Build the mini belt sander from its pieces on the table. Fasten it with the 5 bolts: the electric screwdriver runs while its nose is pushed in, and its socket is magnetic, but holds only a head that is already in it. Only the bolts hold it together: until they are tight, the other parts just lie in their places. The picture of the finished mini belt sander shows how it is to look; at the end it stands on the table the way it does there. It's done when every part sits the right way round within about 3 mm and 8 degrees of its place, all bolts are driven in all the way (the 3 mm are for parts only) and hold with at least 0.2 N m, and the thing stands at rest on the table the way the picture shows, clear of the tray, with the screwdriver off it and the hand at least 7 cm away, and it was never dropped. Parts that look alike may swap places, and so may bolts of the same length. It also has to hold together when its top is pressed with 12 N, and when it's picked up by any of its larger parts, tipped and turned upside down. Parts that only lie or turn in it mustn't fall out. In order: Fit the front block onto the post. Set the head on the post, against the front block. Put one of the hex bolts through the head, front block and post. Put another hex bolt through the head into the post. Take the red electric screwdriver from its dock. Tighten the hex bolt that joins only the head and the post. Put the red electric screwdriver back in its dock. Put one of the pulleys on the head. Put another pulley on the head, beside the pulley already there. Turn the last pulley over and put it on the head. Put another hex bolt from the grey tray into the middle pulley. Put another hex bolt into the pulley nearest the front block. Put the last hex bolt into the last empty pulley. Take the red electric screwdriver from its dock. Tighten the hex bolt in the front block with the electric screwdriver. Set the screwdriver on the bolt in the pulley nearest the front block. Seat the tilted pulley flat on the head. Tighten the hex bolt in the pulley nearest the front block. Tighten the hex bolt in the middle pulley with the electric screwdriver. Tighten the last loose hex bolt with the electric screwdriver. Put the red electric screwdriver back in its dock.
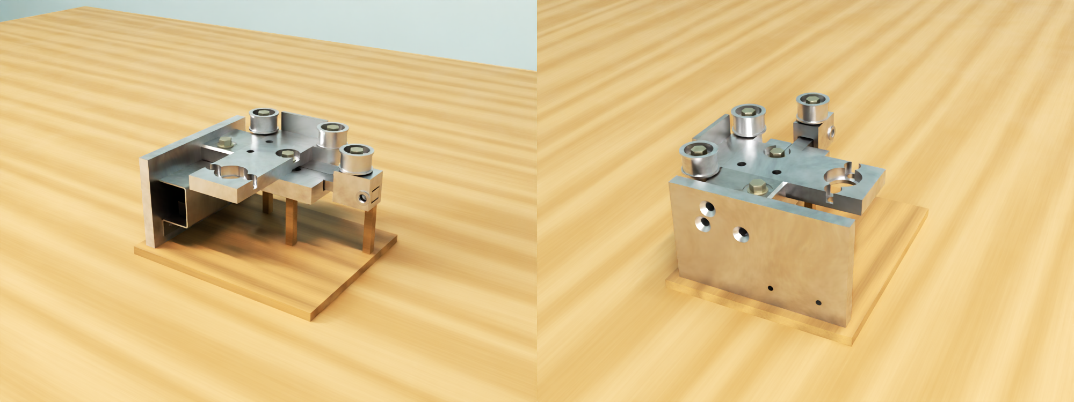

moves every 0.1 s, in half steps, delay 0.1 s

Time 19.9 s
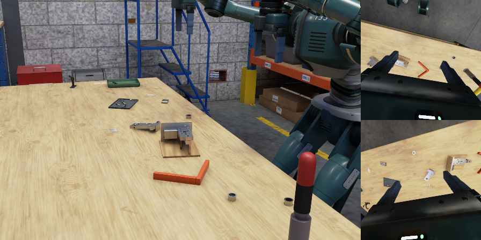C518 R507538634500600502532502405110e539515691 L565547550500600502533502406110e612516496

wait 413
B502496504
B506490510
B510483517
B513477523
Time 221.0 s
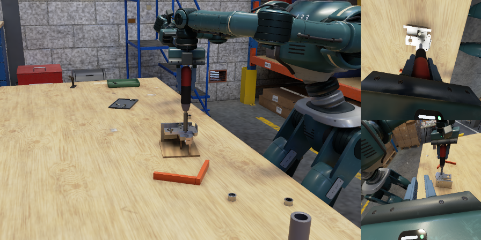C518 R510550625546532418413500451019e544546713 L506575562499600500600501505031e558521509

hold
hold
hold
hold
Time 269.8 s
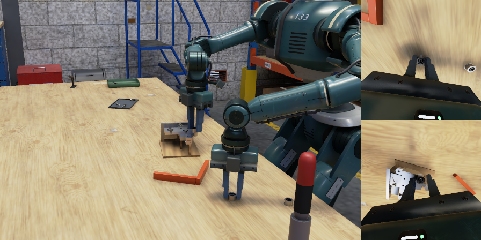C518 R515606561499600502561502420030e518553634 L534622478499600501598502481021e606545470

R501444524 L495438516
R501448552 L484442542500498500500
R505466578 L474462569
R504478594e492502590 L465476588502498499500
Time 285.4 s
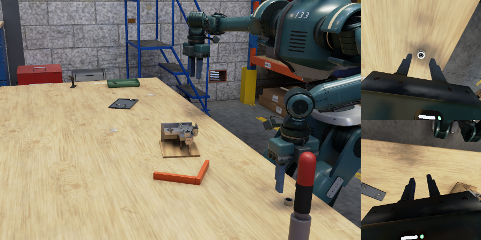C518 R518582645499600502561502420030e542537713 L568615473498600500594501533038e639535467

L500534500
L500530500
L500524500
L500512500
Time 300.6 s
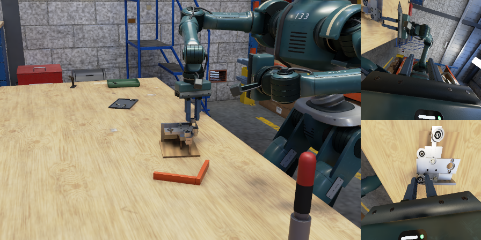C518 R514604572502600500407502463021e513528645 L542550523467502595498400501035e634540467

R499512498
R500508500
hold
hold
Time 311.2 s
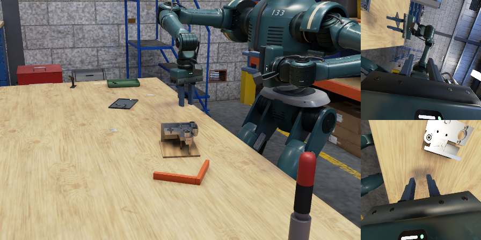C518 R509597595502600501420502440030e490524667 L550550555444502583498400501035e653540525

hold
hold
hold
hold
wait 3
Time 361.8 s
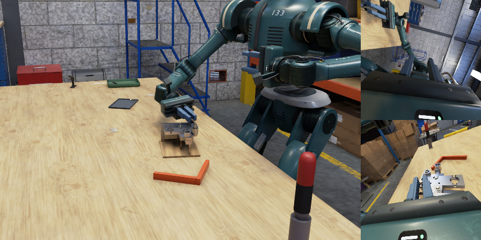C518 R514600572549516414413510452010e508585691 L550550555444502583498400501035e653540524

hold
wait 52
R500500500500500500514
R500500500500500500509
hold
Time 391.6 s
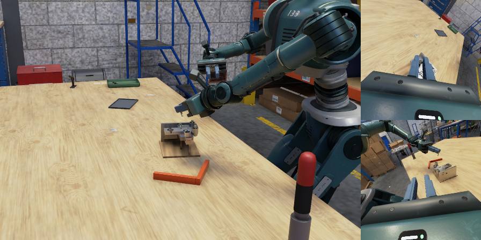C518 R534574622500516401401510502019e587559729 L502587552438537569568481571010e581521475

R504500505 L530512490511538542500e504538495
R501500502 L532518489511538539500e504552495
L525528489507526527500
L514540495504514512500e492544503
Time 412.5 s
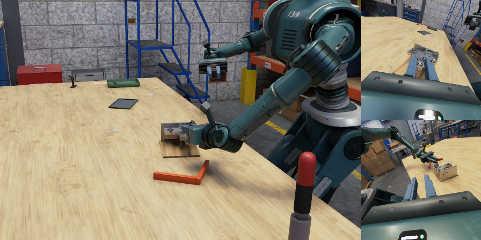C518 R535574623500516401401510502019e588558730 L508602550451515586587499549019e577538477

L502498499
L504488495
L505474486
L509456471499498498500
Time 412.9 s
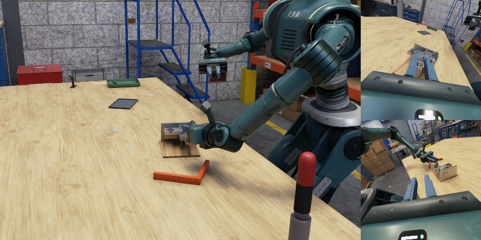C518 R535574623500516401401510502019e588558730 L508601549451515586587499550018e579536476

L513446461499496498500
L510462470e552492479
L505486489500498500500e535514490
Le521522495
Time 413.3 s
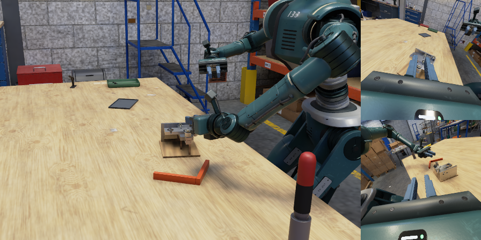C518 R535574623500516401401510502019e588558730 L510592543450516585586499551018e587532473

L500498500e515516497
Le515520497
L499500498500500500540e516518498
L473506483495482496540
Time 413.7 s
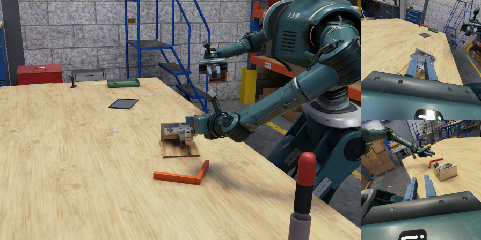C518 R535574623500516401401510502019e588558730 L510592543449516585586499552018e592538471

L439516458489460488540
L417526447484446485540
L412528448484444485533
L430526459487454485500
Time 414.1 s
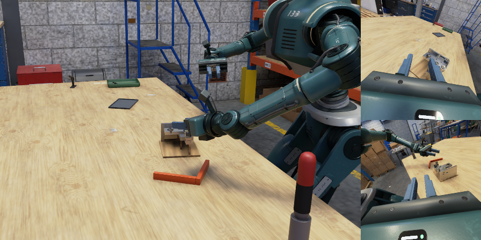C518 R535574623500516401401510502019e588558730 L497596535429527566568498574051e592540472

L452520468491466487500
L464512474491474492500
L467510475491478492500
L465510469492478489500
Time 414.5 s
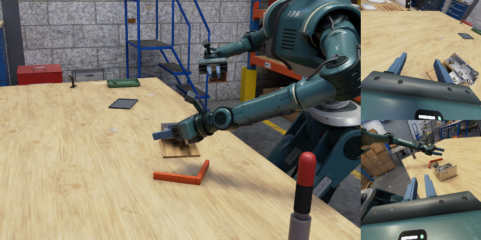C518 R535574623500516401401510502019e588558730 L488599529419536547550499587070e592547473

L449508448490468483500e491548519
L436506426484460475500
L439500411482460469500
L452494404484468465500
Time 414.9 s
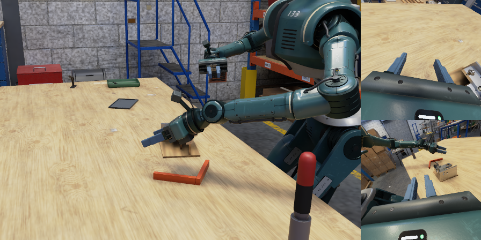C518 R535574623500516401401510502019e588558730 L477602517418553522527502596070e588557478

L469486401486478463500
L485476402488488467500
L503468403489500471500
L517462405491508474500
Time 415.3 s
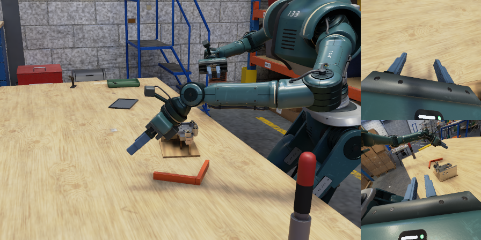C518 R535574623500516401401510502019e588558730 L471599499429571507515506599070e582553478

L525458409493514478500
L530458413495516479500
L538460417494520482500
L548462420493522483500
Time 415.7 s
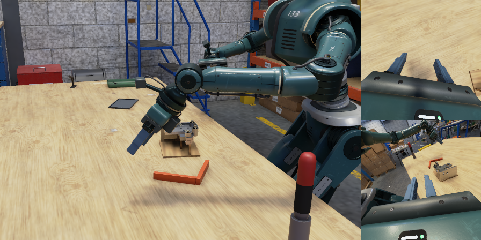C518 R535574623500516401401510502019e588558730 L476591480443582508525508597070e581546477

L558468423493524483500
L562470425493524483500
L571476428490522483500
L579482432489522481500
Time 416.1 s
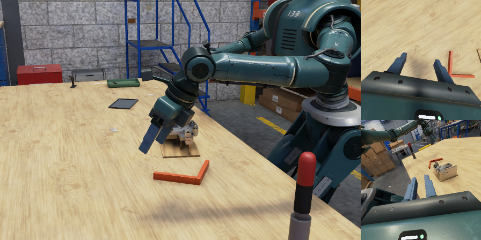C518 R535574623500516401401510502019e588558730 L487583464455589512541509591070e583541475

L587490436489520478500
L593498441488518477500
L599504449487514475500
L602510457487512475500
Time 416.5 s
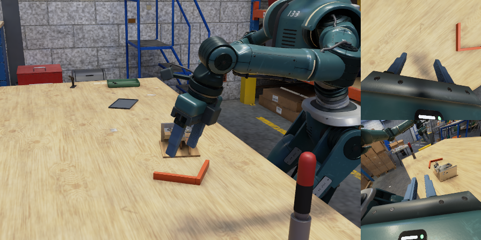C518 R535574623500516401401510502019e588558730 L507581449472596509557509582070e592536471

L601518465489508475500
L602526470491504474500
L600530471491500474500
L595528470492500479500
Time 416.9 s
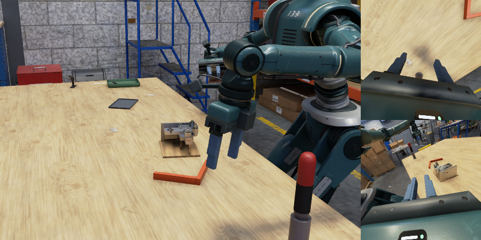C518 R535574623500516401401510502019e588558730 L528585442490599503562504579070e604534469

L580520466495500486500
L562508462
L542500469
L525498479
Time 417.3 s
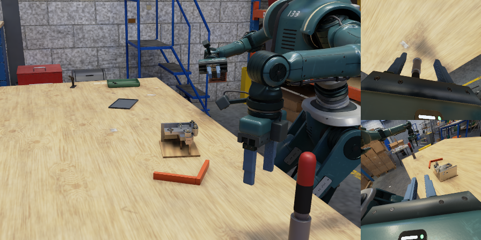C518 R535574623500516401401510502019e588558730 L544588434498600499562502578070e612530468

L511498492
L505500496
hold
hold
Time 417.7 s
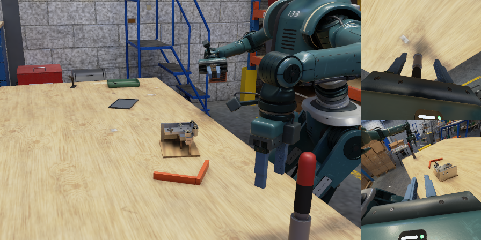C518 R535574623500516401401510502019e588558730 L546588433498600499562502578070e612530468

hold
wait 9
L500500500499500498484
L505500494
L515500487
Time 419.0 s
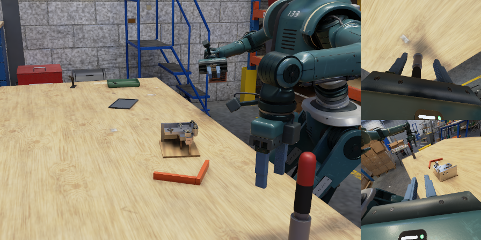C518 R535574623500516401401510502019e588558730 L546588433499600499562502578062e612530468

L531500475
L542500466
L546502464
L544502468
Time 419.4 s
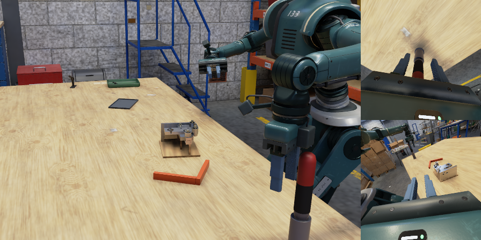C518 R535574623500516401401510502019e588558730 L554588426499600499562502579054e616528468

L534500475
L525498479
L513500488
hold
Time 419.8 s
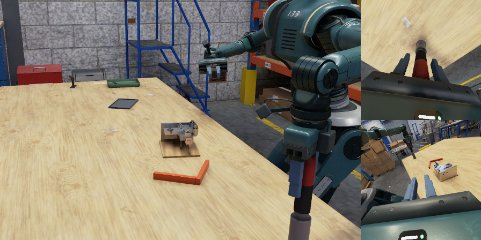C518 R535574623500516401401510502019e588558730 L559588422499600499562502578054e618526468

hold
L500500500500500500460
L500500500500500500460
L500500500500500500460
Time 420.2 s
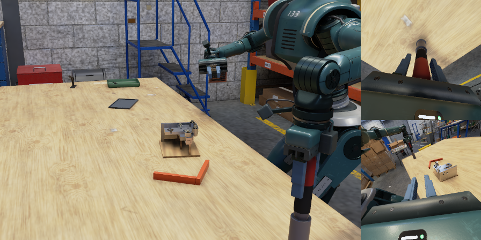C518 R535574623500516401401510502019e588558730 L559588422499600499562502579040e618526468

L500500500500500500460
hold
R500500500
hold
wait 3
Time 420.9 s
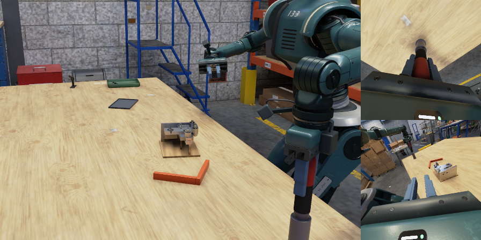C518 R535574623500516401401510502019e588558730 L560588422499600500562501579031e618527468

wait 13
R500498500 L497498500
R501488502 L497490500
R498482497500500500480 L497480500
R479490481504498502500 L501462502
R459504461505494504500 L504448502
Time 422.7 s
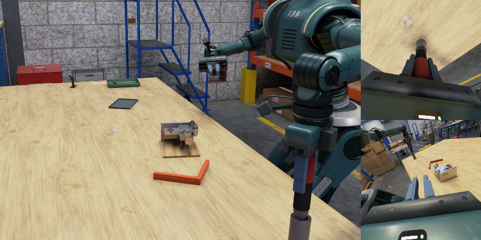C518 R533572621500517401401510501005e586558729 L559585422499600499562502578031e618526468

R444520447508494504500 L500438500
R439534443508494504500 L497438500
R437540442509492506500 L500438500
R436542440509492506500 L501436502
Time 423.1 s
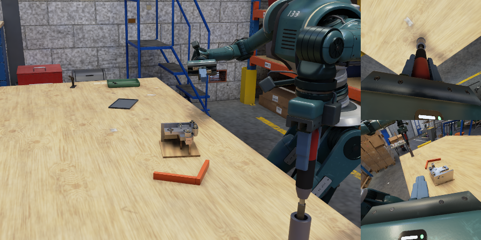C518 R521577610505522403400507496000e571568718 L559572422499600499562502579031e618526468

R438538439509494506500 L500438507
R438538439509494506500 L495442516
R439538441509494506500 L485462541
R437538442509494506500 L477480559
